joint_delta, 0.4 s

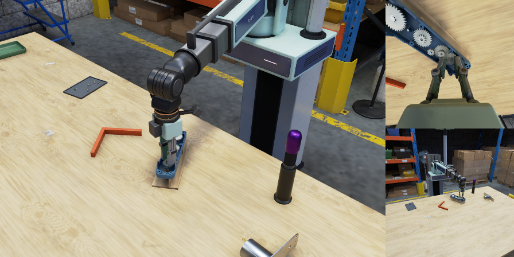R joints -12 82 60 60 0 -82 24, 614 127 66, 1 1 -100, 20 98 1, 19. Torso joints 640. Base. Camera 1170 742 753, -59 -56 -58, -69 73 0

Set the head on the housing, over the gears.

R487527512512527431582511
